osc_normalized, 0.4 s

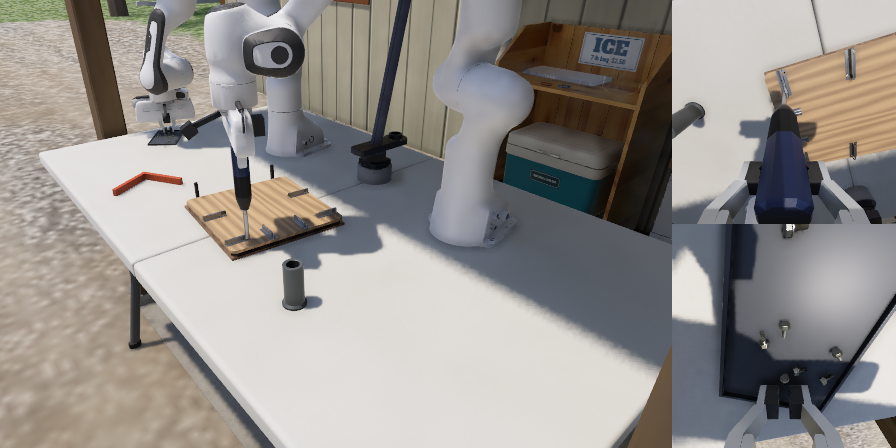R 299 -766 20, 0 0 -100, 94 -35 0, 8. L 487 106 217, 0 0 -100, -37 -93 0, 33. Camera 945 966 587, -56 -67 -48, -77 64 0

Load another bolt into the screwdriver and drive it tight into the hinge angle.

[-0.002, -0.018, -0.015, 0.000, 0.000, 0.000, 0.78, 0.000, 0.000, 0.000, 0.000, 0.000, 0.000, 1.00]
